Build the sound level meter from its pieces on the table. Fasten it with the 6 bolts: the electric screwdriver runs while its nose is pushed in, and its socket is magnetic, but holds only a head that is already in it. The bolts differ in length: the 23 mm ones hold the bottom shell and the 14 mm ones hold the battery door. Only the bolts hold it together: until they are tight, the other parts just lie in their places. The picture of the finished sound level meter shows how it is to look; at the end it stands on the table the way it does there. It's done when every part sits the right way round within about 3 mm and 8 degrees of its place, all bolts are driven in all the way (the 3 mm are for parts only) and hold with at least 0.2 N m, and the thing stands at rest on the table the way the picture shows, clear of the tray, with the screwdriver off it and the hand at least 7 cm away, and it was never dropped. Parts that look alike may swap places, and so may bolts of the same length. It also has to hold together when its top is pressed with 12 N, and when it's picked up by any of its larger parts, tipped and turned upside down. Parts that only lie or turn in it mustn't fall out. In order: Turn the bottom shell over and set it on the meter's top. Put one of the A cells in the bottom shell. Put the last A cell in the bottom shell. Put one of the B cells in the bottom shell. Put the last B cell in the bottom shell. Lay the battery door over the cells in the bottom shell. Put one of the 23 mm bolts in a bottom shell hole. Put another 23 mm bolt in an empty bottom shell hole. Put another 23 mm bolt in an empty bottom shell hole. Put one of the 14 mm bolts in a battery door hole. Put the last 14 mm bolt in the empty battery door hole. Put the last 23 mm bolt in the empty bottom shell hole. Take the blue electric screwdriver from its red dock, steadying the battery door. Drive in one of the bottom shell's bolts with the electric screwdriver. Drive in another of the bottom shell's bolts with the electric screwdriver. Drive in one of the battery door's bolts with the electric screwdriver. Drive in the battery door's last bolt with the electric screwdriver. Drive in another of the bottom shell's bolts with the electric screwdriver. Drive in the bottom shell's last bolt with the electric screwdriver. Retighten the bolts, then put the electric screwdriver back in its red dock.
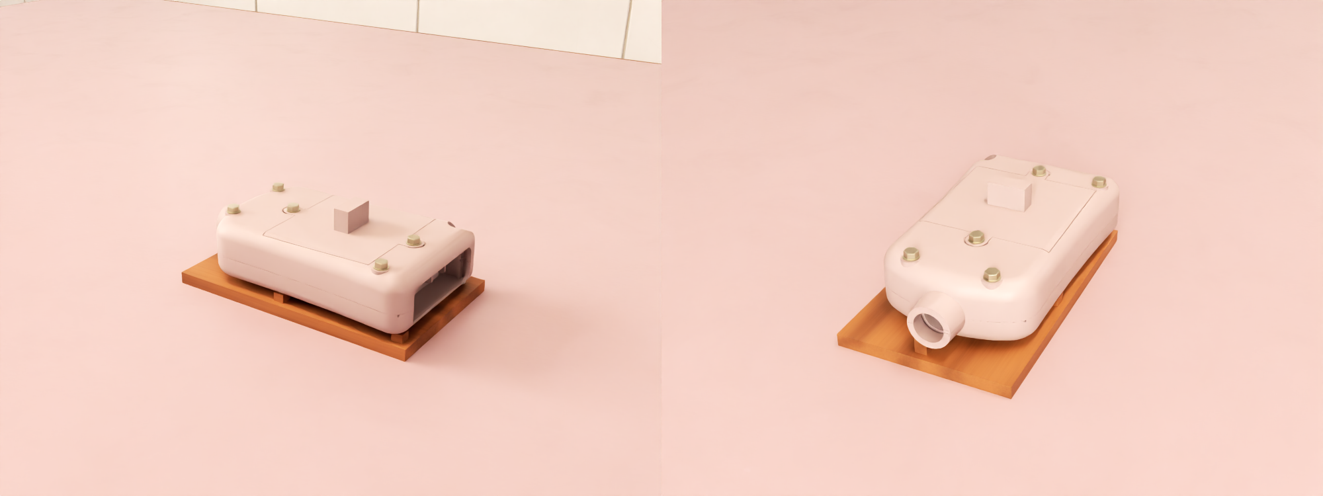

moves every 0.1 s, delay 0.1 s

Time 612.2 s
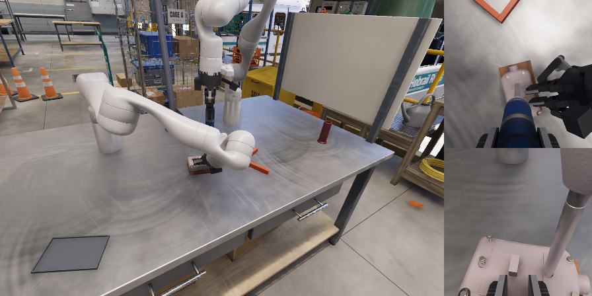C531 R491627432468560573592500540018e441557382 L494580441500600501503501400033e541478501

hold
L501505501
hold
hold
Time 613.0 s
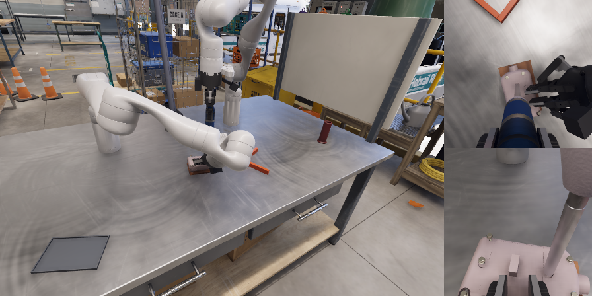C531 R491626432468560573592500540018e441557382 L495580441499600501503501400033e541478501

L501505501
hold
L501505500
hold
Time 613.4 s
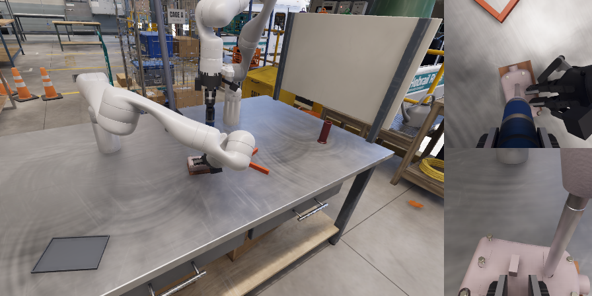C531 R491626432468560573592500540018e441557382 L495581441499600501503501400033e541478501

hold
hold
hold
hold
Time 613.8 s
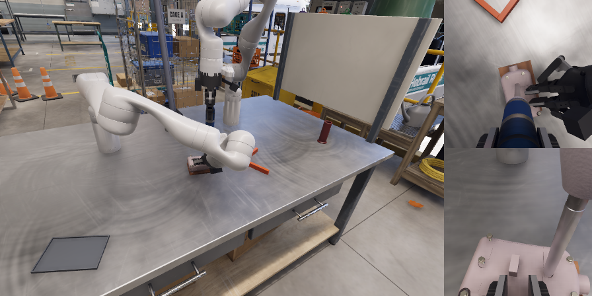C531 R491626432468560573592500540018e441557382 L495581441499600501503501400033e541478501

hold
hold
hold
hold
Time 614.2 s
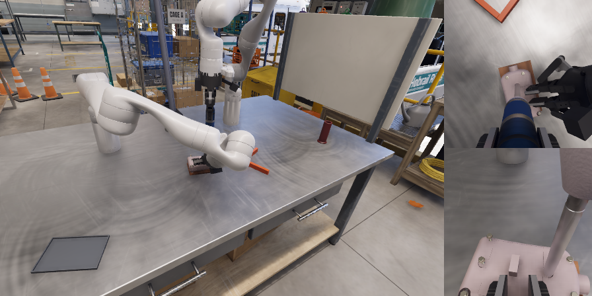C531 R491626432468560573592500540018e441557382 L495581441499600501503501400033e541478501

hold
L500505501
hold
hold
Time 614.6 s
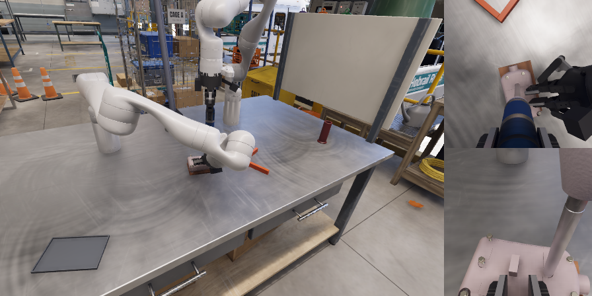C531 R491626432468560573592500540018e441557382 L495581441500600501504501400033e541478501

hold
hold
hold
hold
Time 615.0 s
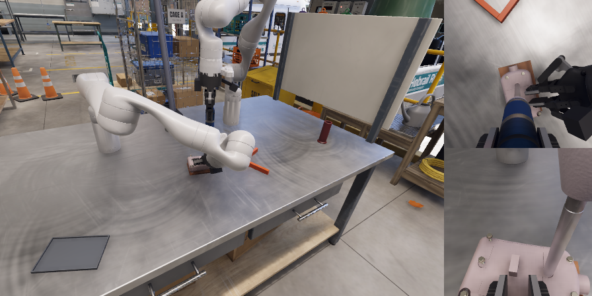C531 R491626432468560573592500540018e441557382 L494581441500600501503501400033e541478500

hold
L501505501
hold
hold
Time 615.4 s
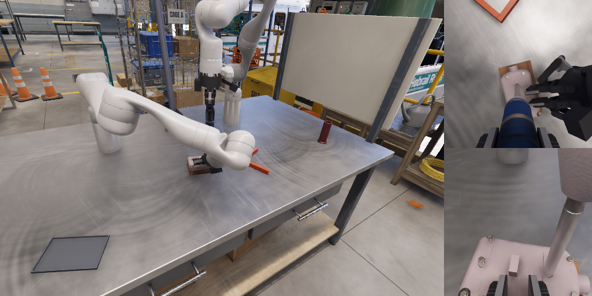C531 R491626432468560573592500540018e441557382 L494581441500600501503501400033e541478501

hold
L500505500
hold
hold
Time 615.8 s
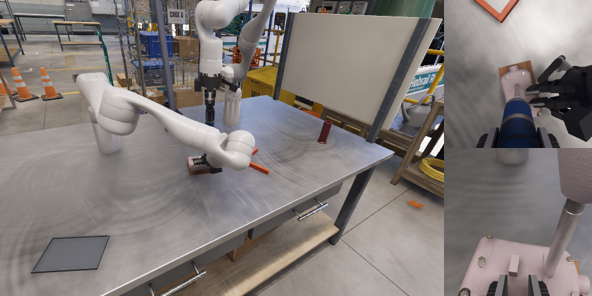C531 R491626432468560573592500540018e441557382 L494581441500600501503501400033e541479500

hold
hold
L501504501
hold
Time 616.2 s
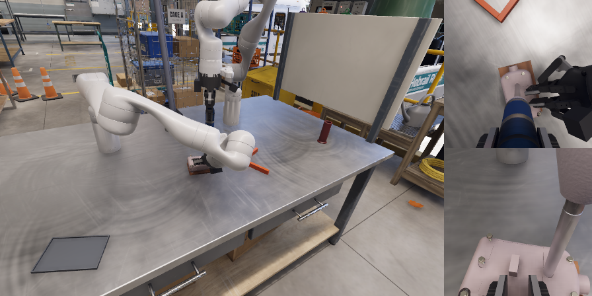C531 R491626432468560573592500540018e441557382 L494581441500600501503501400033e541479500

hold
hold
hold
hold
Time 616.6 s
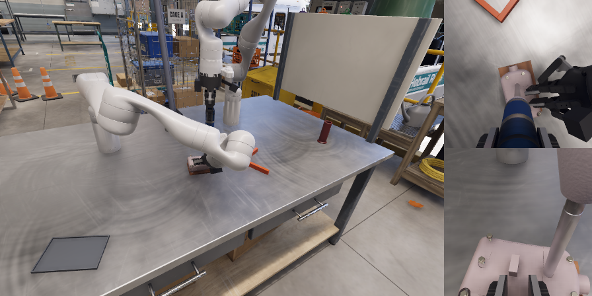C531 R491626432468560573592500540018e441557382 L495581441500600501504501400033e541479500

hold
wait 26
L501504500
hold
hold
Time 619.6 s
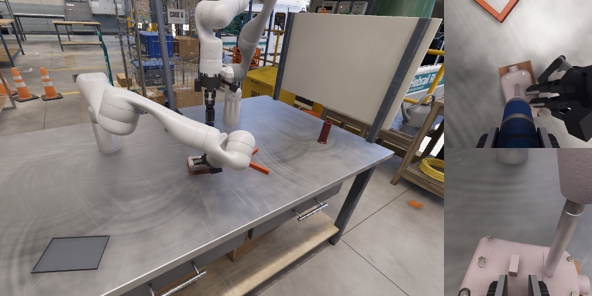C531 R492626432468560573592500540018e441557382 L495581441500600501503501400033e541479500

hold
hold
hold
hold
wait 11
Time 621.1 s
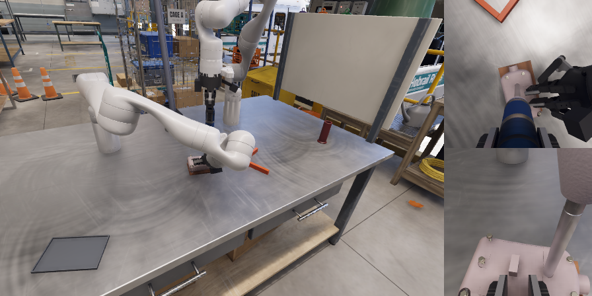C531 R492626432468560573592500540018e441557382 L495581441500600501503501400033e541479500

hold
hold
hold
hold
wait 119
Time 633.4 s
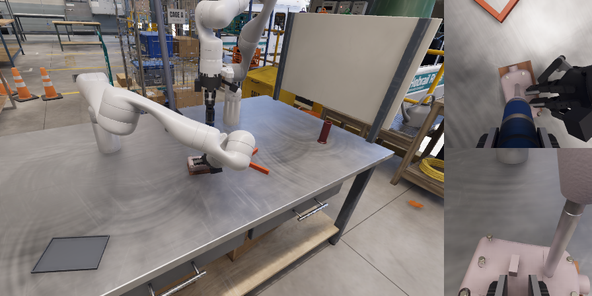C531 R492626432468560573592500540018e441557382 L495581441500600501503501400033e541479500

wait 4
L500500500
L499496500
L499494500
L499492500
L498488500
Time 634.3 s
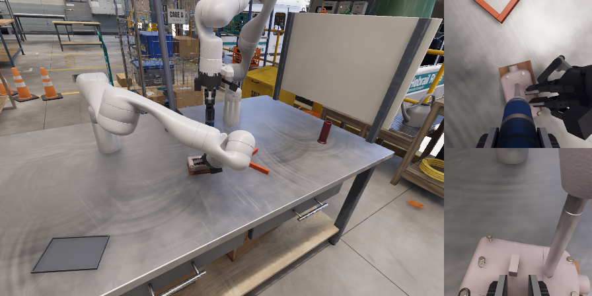C531 R492626432468560573592500540018e441557382 L494581441500600501503501400033e541478501

L494488500
L483489499
L473490497
L471494495
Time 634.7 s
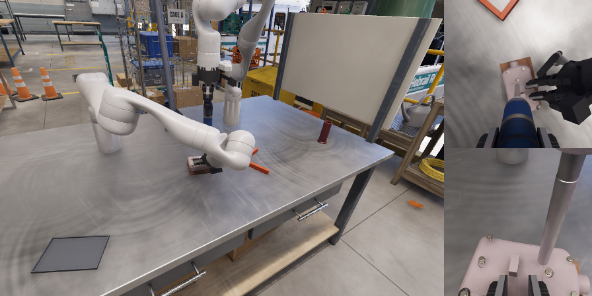C531 R492626432468560573592500540018e441557382 L489575440499600501503501400033e537478500

L475498494
L481503494
L486504494
L492505494
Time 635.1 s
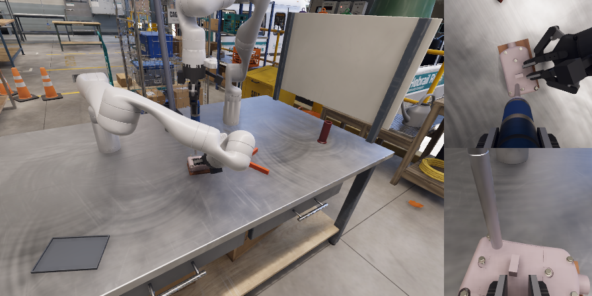C531 R492626432468560573592500540018e441557382 L480575439500600501503501400033e533480496

L496504495
L499502496
L500500498
hold
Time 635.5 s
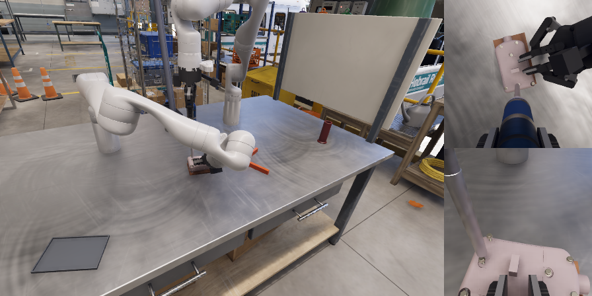C531 R492626432468560573592500540018e441557382 L478577437500600501503501400033e531482493

hold
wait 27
L500501500
L500502499
L500503499
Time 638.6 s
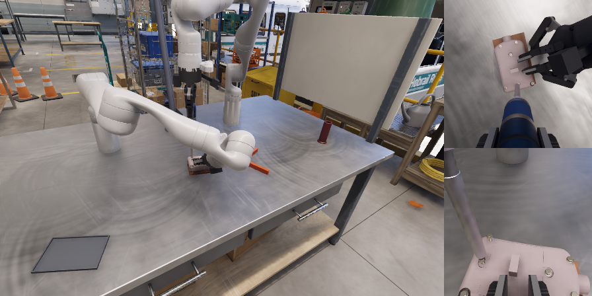C531 R492626432468560573592500540018e441557382 L478577436500600501503501400033e531482493

L500503500
L501503501
L501503501
L501503500
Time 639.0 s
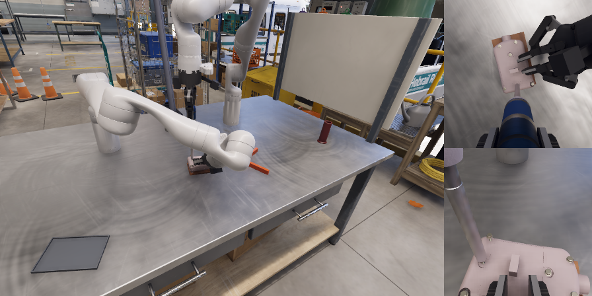C531 R492626432468560573592500540018e441557382 L478579436500600501503501400033e531482492

L501504500
L501505499
L501506499
L500506500
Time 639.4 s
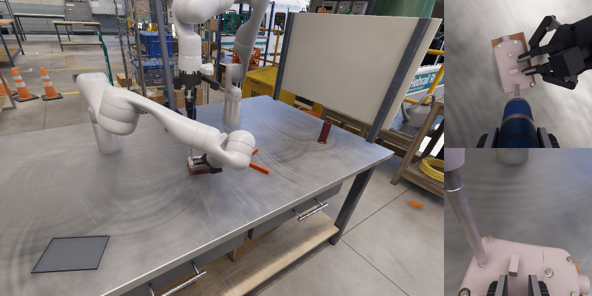C531 R492626432468560573592500540018e441557382 L478579436500600501503501400033e531483492

L500506502
hold
hold
L500504500
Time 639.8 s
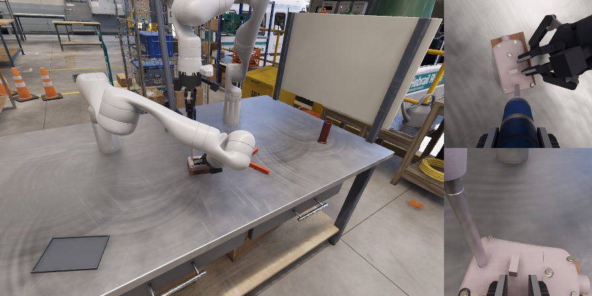C531 R492626432468560573592500540018e441557382 L478580436500600500503500400033e531482492

hold
hold
L501504500
hold
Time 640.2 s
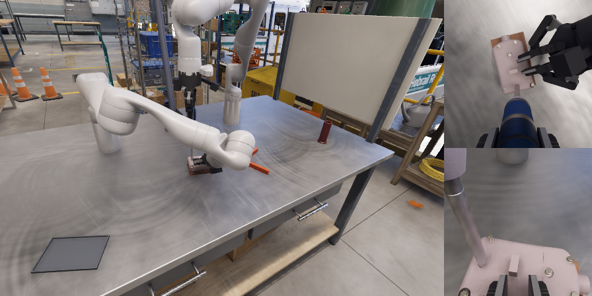C531 R492626432468560573592500540018e441557382 L478580436500600501503501400033e531483492

L501504500
L501505500
hold
hold
